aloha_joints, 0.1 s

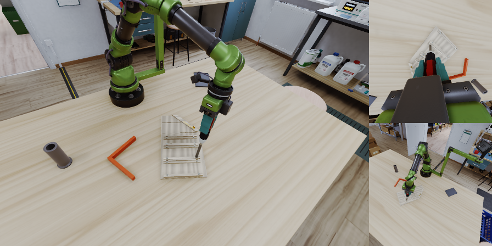R joints -10 31 8 80 -39 83 -21, 477 95 173, 6 -16 -99, 33 -93 17, 28. Camera 703 -203 584, -50 44 -74, 59 80 8
[-0.175, 0.539, 0.145, 1.388, -0.684, 1.452, -0.368, 0.30]

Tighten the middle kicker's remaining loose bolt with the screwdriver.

[-0.260, 0.542, 0.122, 1.406, -0.760, 1.456, -0.275, 0.00]
